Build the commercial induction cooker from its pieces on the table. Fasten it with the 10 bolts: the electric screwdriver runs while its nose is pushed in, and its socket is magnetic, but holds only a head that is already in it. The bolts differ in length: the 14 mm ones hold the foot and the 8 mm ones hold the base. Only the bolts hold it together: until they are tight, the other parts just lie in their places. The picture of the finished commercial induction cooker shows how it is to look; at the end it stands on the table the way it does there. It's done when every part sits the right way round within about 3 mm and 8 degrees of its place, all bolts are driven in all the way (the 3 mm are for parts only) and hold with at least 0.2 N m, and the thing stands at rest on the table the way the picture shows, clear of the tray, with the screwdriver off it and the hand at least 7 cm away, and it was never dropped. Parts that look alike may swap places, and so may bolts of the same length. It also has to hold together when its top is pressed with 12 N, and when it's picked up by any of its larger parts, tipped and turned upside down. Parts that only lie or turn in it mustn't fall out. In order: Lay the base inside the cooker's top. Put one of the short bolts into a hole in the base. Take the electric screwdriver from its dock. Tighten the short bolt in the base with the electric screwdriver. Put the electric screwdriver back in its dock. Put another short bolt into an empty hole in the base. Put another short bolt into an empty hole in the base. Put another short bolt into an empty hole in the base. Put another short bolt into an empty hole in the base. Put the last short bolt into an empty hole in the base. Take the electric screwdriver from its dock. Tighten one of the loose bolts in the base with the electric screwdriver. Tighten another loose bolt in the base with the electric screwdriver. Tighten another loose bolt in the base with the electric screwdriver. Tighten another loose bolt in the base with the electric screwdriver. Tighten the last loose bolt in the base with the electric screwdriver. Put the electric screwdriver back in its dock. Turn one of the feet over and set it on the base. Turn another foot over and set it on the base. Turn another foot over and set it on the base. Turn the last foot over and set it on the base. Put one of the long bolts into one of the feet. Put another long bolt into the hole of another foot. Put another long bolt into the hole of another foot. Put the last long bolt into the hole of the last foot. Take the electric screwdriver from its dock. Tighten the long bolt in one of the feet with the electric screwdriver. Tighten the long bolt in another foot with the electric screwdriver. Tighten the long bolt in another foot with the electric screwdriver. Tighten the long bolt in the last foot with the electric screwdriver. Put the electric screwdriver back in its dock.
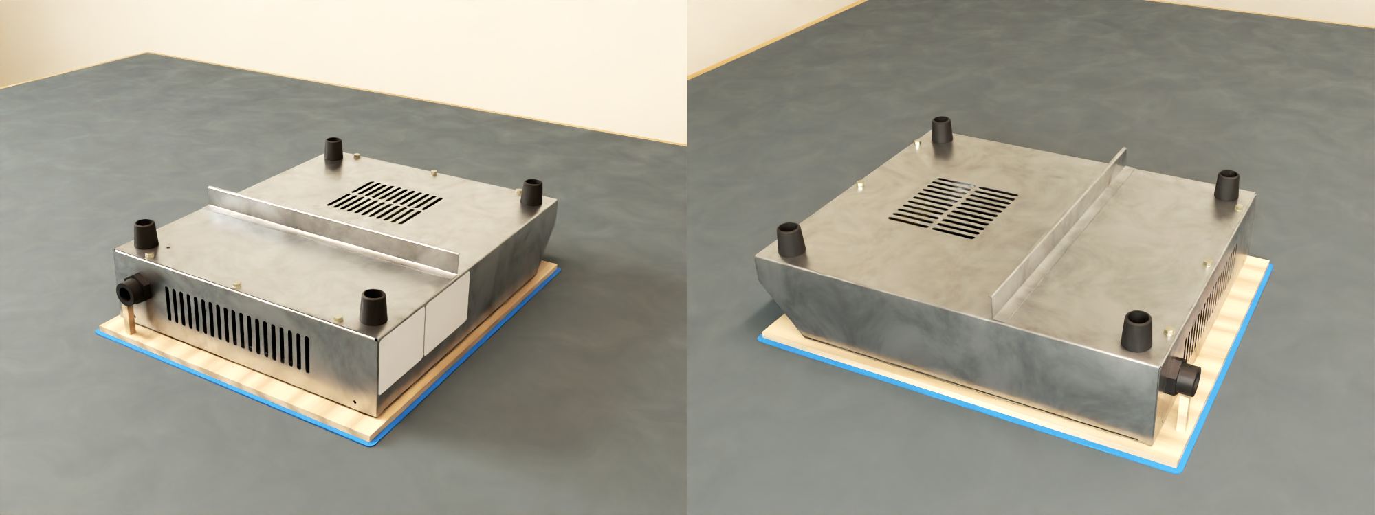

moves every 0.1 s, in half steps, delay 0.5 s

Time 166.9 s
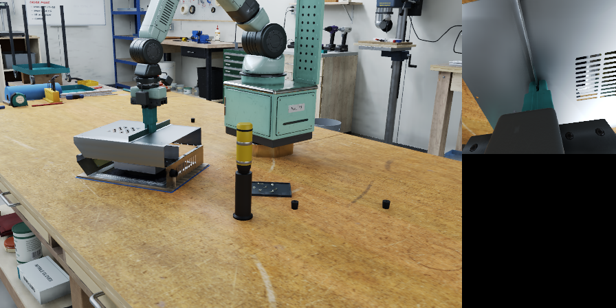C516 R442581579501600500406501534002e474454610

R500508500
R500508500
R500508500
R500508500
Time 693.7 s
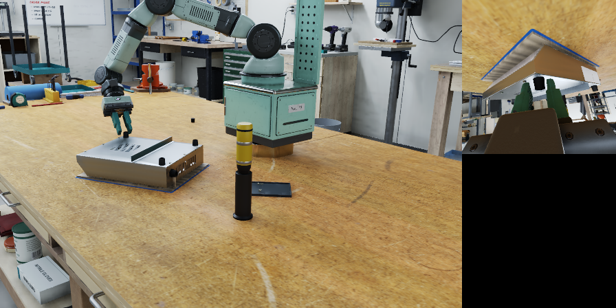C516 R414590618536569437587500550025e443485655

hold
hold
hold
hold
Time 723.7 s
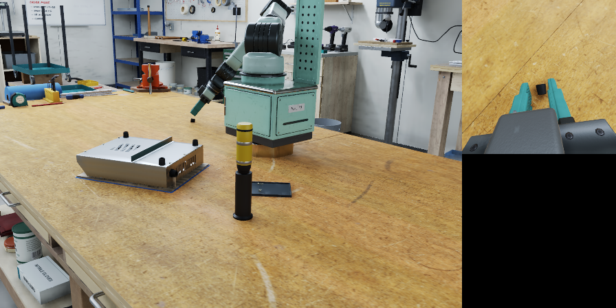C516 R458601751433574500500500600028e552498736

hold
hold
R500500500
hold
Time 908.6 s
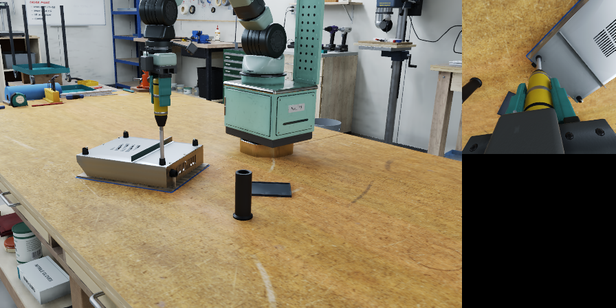C516 R456553546499600500442500581036e489447604

hold
hold
hold
R500508500
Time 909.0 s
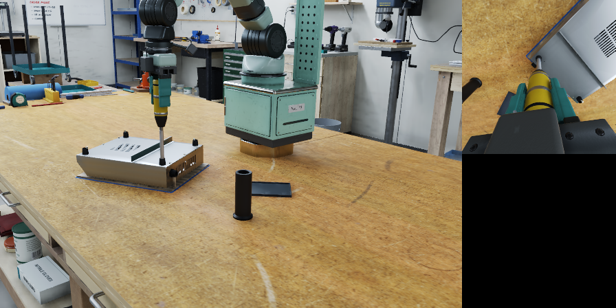C516 R455554547499600499442500581036e489447604

hold
hold
hold
R500508500
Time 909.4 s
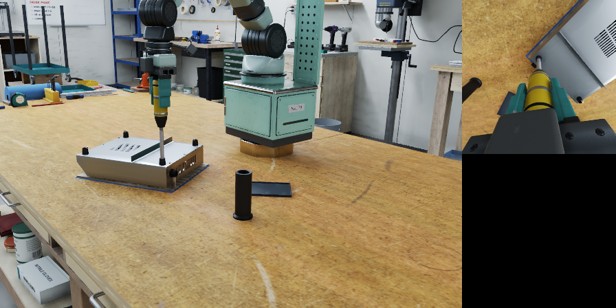C516 R455554547499600499442500581036e488447604

hold
hold
hold
hold
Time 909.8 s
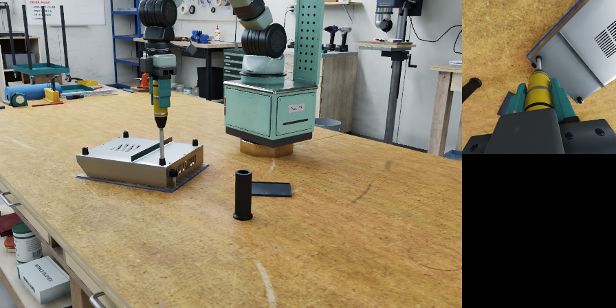C516 R455554547500600499442500581036e488447604

hold
hold
hold
hold
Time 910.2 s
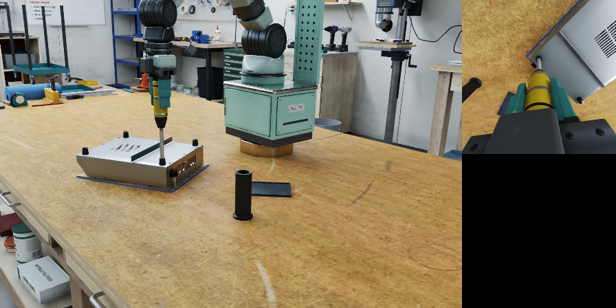C516 R455554547500600499442500581036e488447604

R500508500
hold
hold
hold
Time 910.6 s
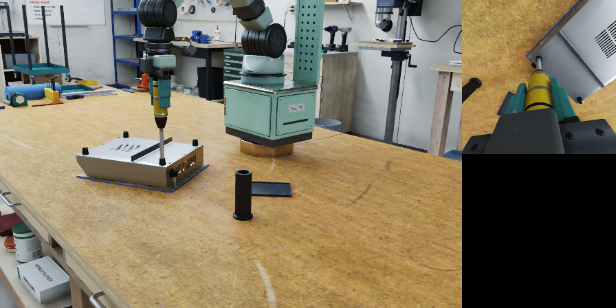C516 R455554547500600499442500581036e488447604

hold
hold
hold
hold
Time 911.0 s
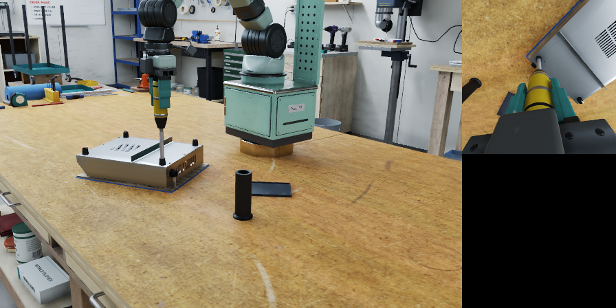C516 R455555547500600500442500581036e488447604

hold
hold
hold
R500506500
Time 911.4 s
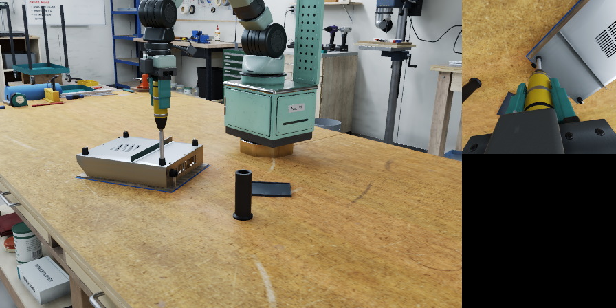C516 R455555547500600500442500581036e488447604

R498508501
hold
R500506500
hold
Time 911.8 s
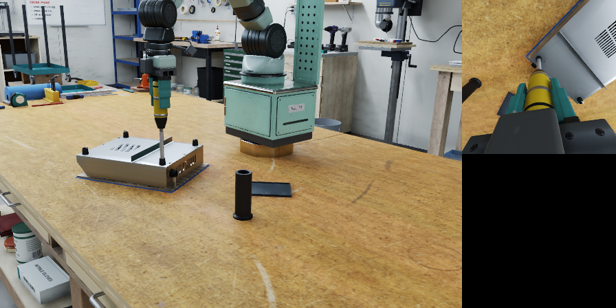C516 R455555547500600499442500581036e488447604

R500506500
hold
hold
R500508500
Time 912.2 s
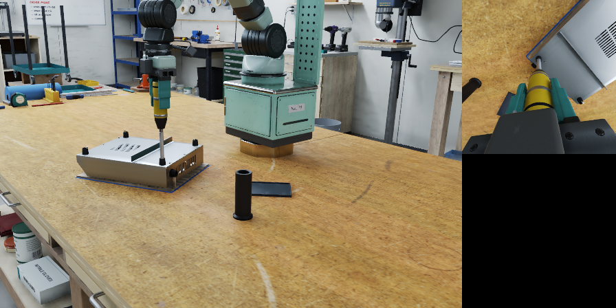C516 R455555547500600499442501581036e488448604

hold
hold
hold
hold
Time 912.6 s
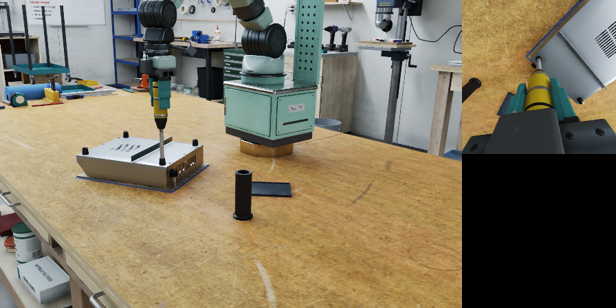C516 R455555547500600499442500581036e488448604

hold
hold
hold
hold
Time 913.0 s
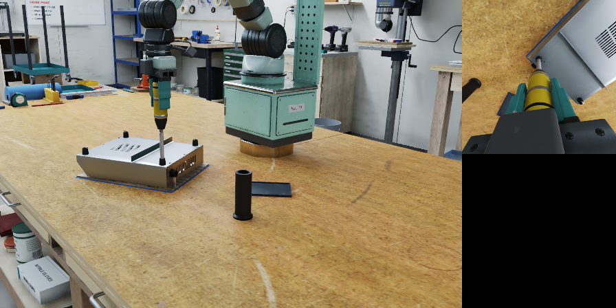C516 R455555547500600499442500581036e488448604

hold
hold
hold
hold
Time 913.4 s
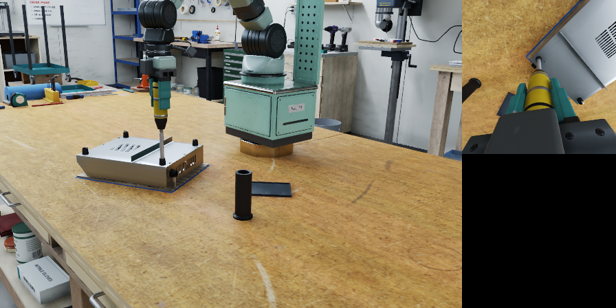C516 R455555547500600499442500581036e488448604

hold
hold
hold
hold
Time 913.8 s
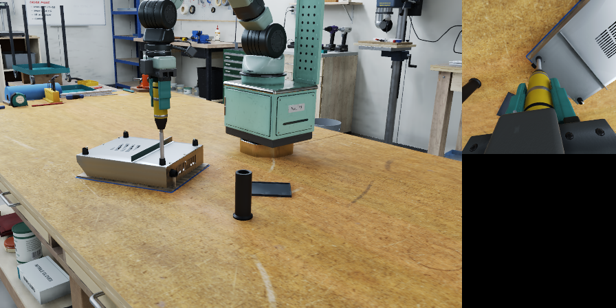C516 R455555547500600499442500581036e488448604

hold
hold
hold
R500504500
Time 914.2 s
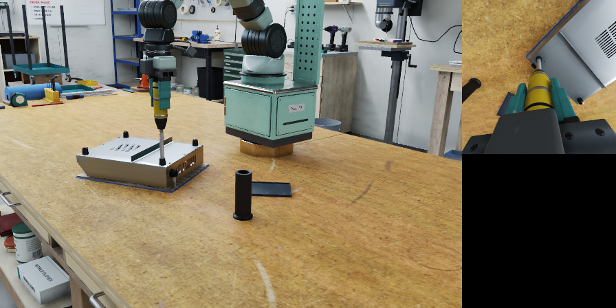C516 R455555547500600499442500581036e488448604

R501498502
R501486502
R501472502
R488450504501500502500
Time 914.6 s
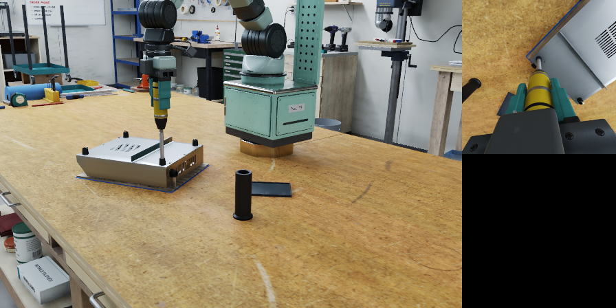C516 R455555547500600499442500581036e488448604

R466426509
R439428520500500503500
R417446530498500507500
R403472538499500508500
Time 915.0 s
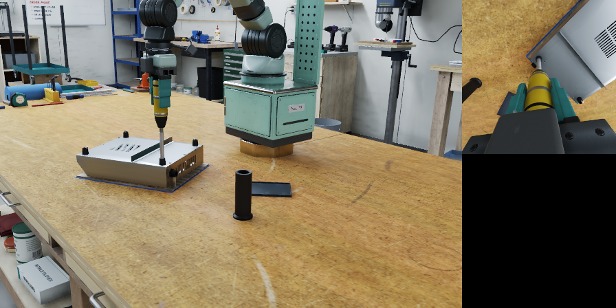C516 R455554547499600499442500581036e488447604

R397488540500500510500
R397502540499500508500
R398510539497500510500e454522516
R401518539497500510500
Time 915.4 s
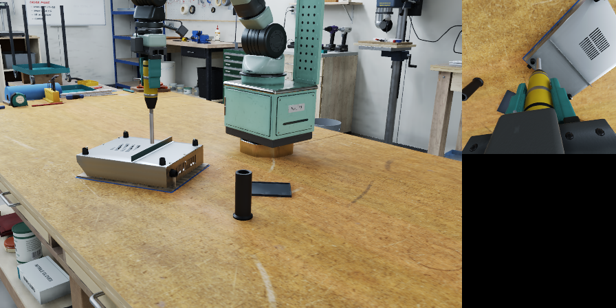C516 R447541550498600499442499581036e489444609

R403524538499500508500
R415526534499500508500
R431526526
R452522517499500506500
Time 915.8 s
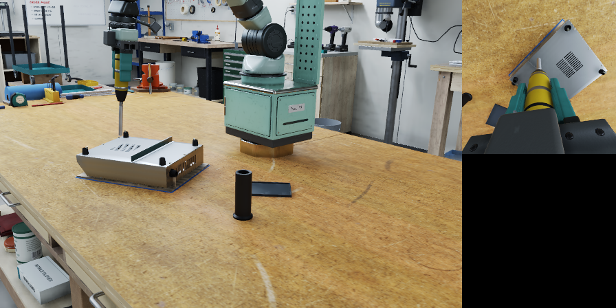C516 R425539558492600499442496581036e483446612

R471518512
R485512507
R494504502
hold
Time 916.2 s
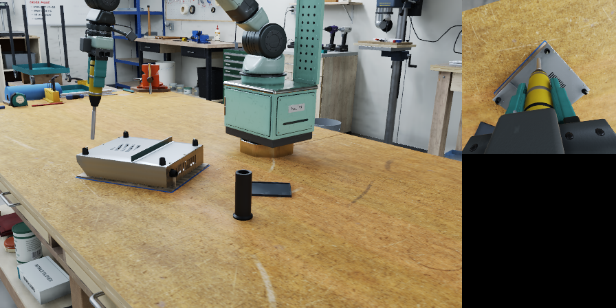C516 R406544565486599497442494581036e473452615

hold
hold
hold
hold
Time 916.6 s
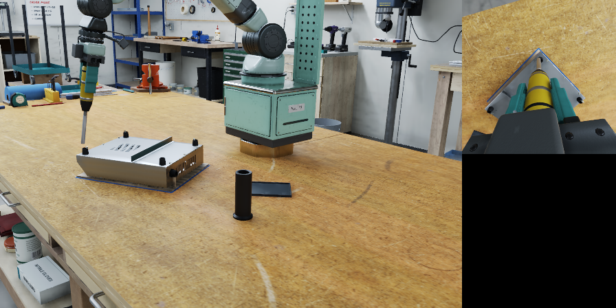C516 R401548568484599497442493581036e469456615

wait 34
R502500503
R506502505
R508502507
R511502507
R508504507
R506506505
R504508505
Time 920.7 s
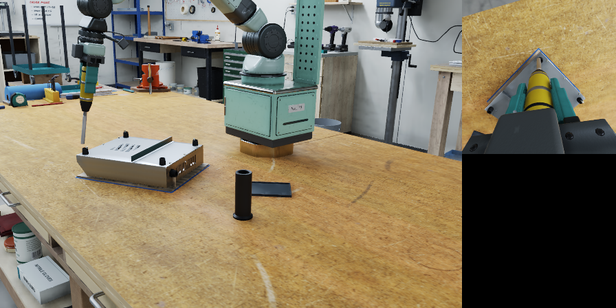C516 R401548568484599497442493581036e469456615

hold
R498504501
hold
R500502500
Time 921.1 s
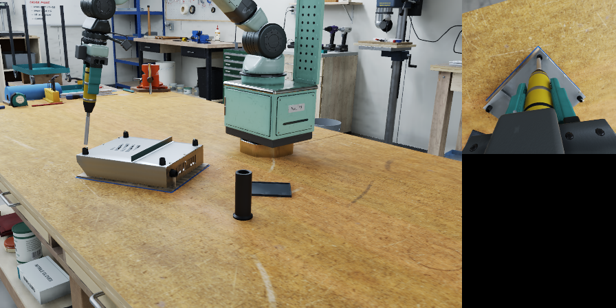C516 R403549569484599497442493581036e470454615

hold
R503500500
hold
R503502500
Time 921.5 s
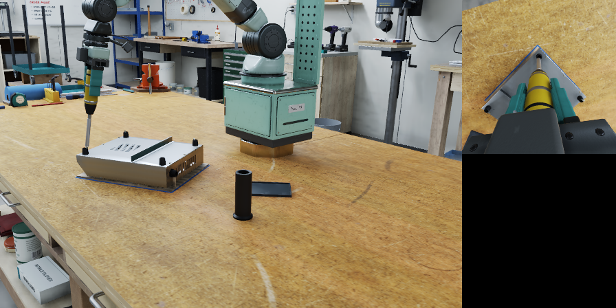C516 R403551570484599497442493581036e469455616

R500502500
R500504500
hold
R498506501
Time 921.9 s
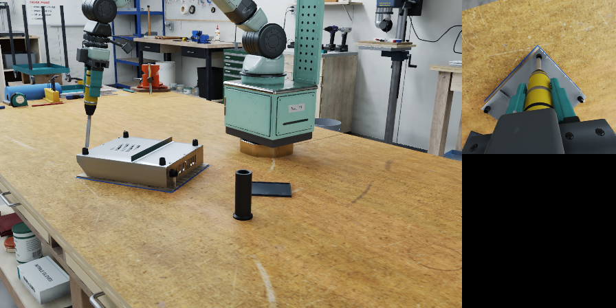C516 R403551570484599497442493581036e469455615

R498508501
hold
R502508499
hold
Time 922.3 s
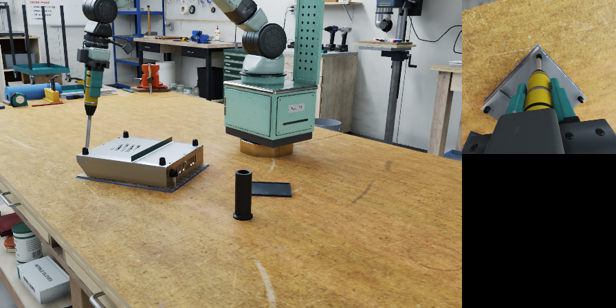C516 R403551570484599497442493581036e470455615

hold
hold
R500506497
hold
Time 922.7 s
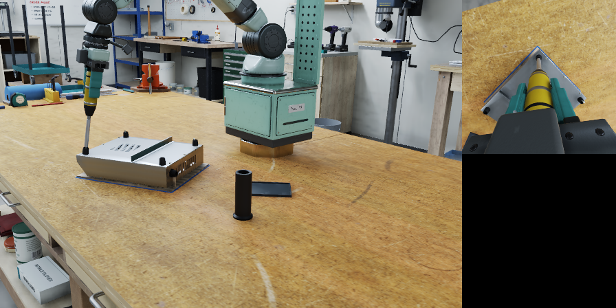C516 R403552570483599497442493581036e469455615

R502504499
R500502500
hold
hold
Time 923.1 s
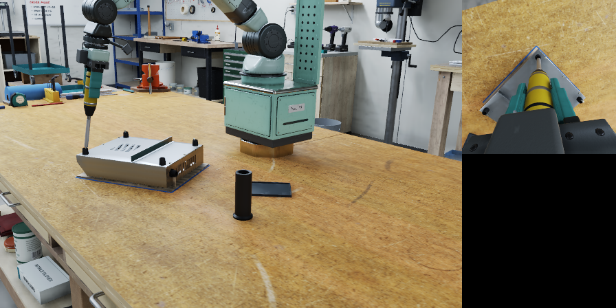C516 R403552570483599498442492581036e469455615

R502504499
hold
hold
hold
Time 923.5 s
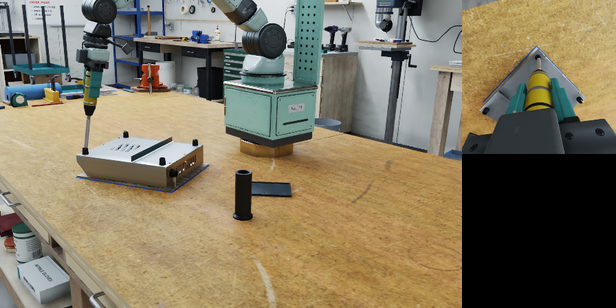C516 R403552570483599498442492581036e469455615

hold
hold
hold
R500506497
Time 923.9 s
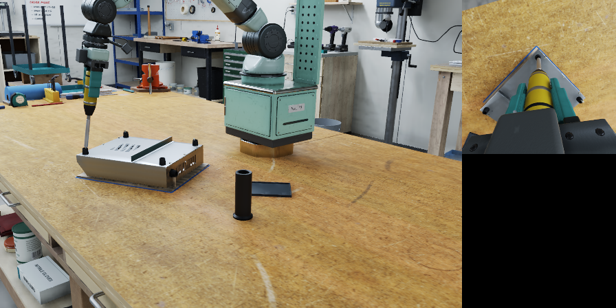C516 R403552570483599498442492581036e469455615

R500508497
hold
R502508499
R503508498
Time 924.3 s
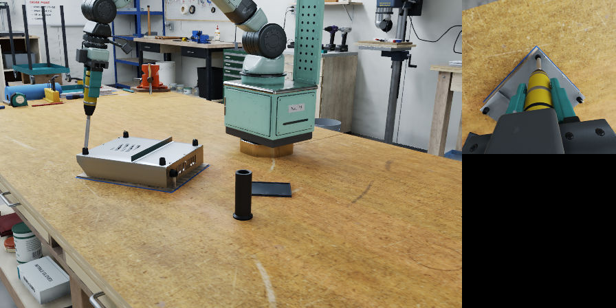C516 R403551570484599498442492581036e469455615

hold
hold
R503506498
R502506499
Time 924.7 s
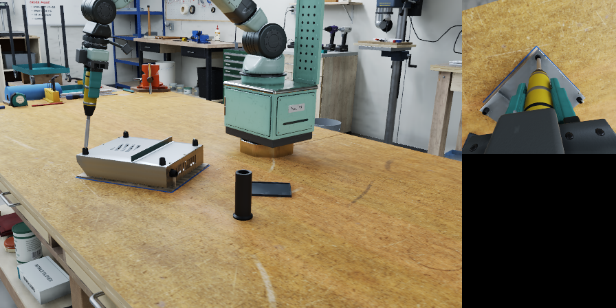C516 R402552570483599498442492581036e469455615

hold
R500498500
R500496500
hold
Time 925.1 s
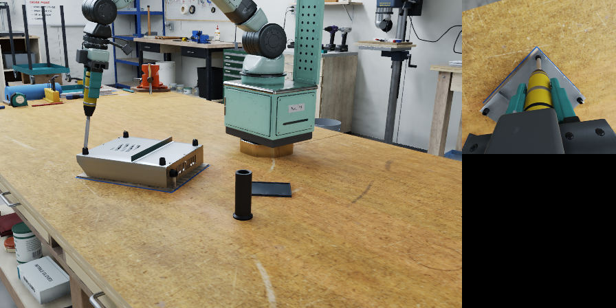C516 R403552570483598498442492581036e469455615

hold
hold
hold
hold
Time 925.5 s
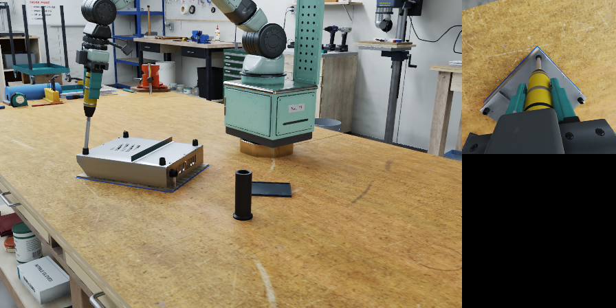C516 R403552570484599498442492581036e469455615

hold
hold
R497496500
R493496498500500497500
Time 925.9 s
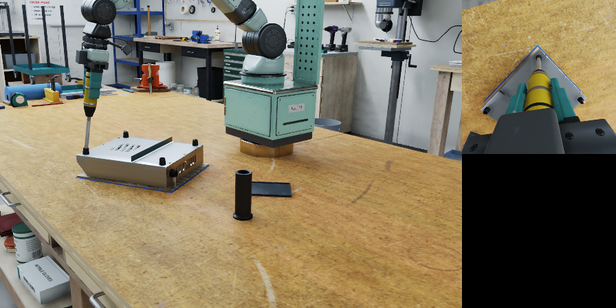C516 R403552570484599497442493581036e469455615

R488496497501500492500
R485496497501500489500
R480498498503500488500
R479500496501500489500
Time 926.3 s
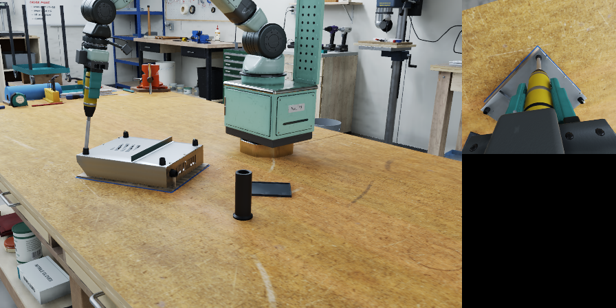C516 R403552570484599497442493581036e469455615

R480500498501500489500
R486500498501500492500
R489500499501500494500
R494500499499500496500
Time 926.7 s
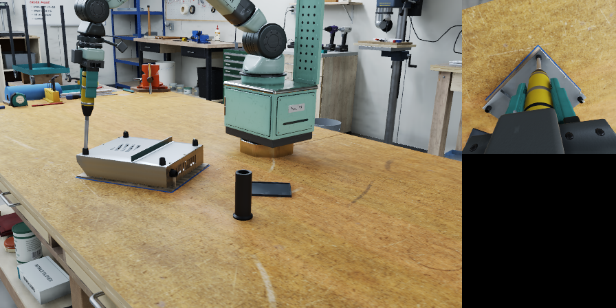C516 R400552569489599498442495581036e466459615

hold
hold
hold
hold
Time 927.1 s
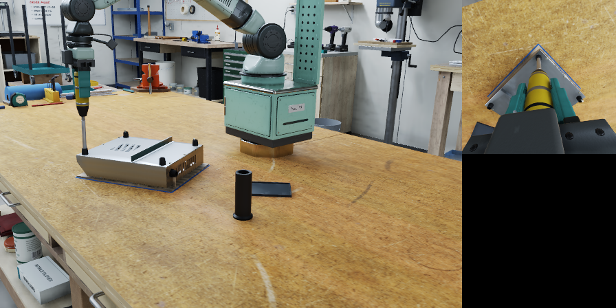C516 R397552568497600499442499581036e461466614

hold
hold
hold
hold
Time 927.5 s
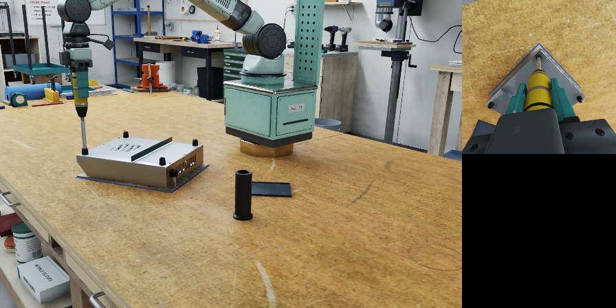C516 R396552568499600499442501581036e459467614

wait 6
R497500500
R497502500
R499502498
R503502498
R506502501
R506502505
R503502508
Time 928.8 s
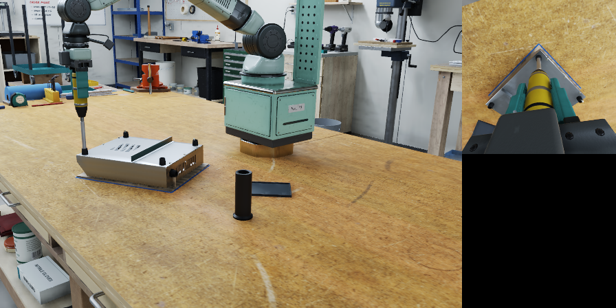C516 R396553568499600499442500581036e459468614

R498504507
R494502502502500499500
R496500498
R498502497
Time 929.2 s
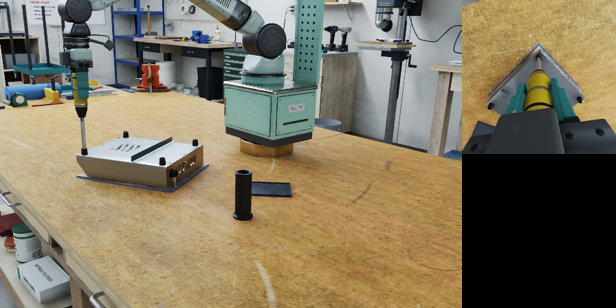C516 R396553568498600499442500581036e460467614

R501502494
R502502496
R504502499
R504502502
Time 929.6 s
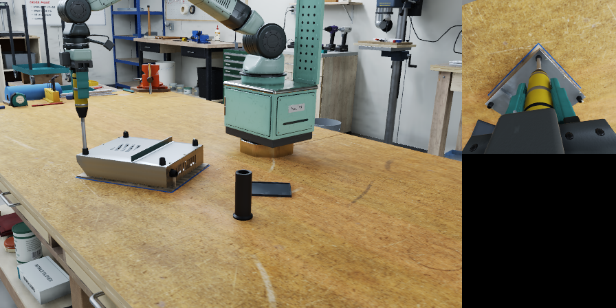C516 R396553569500600499442501581036e459467614

R501502504
R498502504
R495502504
R494502499
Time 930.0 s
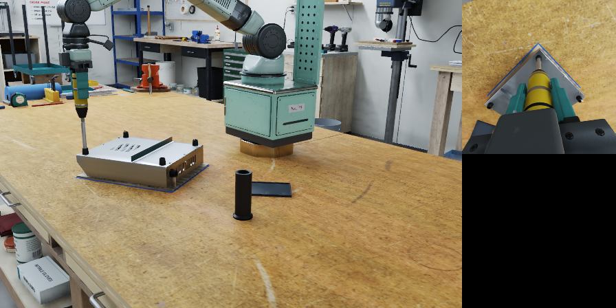C516 R396553568500600500442500581036e459468613

R496502495
R499502496
R503504498
hold
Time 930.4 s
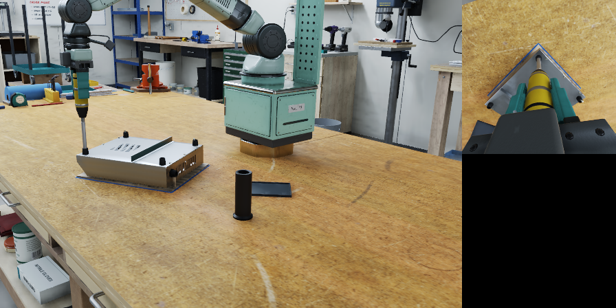C516 R396553569499600499442501581036e459467614

R501504502
R498506501
R498506501
R498508501
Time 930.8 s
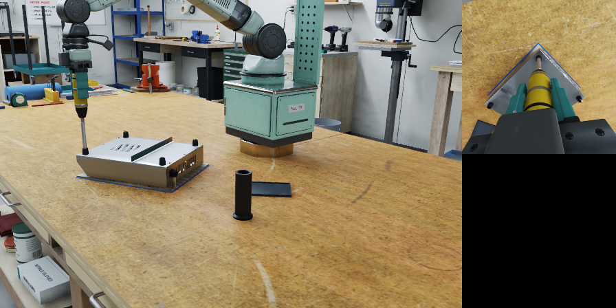C516 R396553568500600500442500581036e459468613

R500508500
R500508500
R500508500
hold
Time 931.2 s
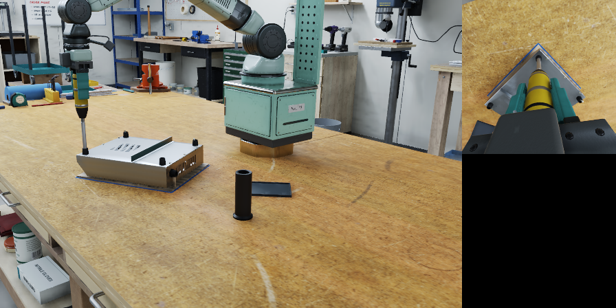C516 R396553569500600499442500581036e459468614

hold
hold
hold
hold
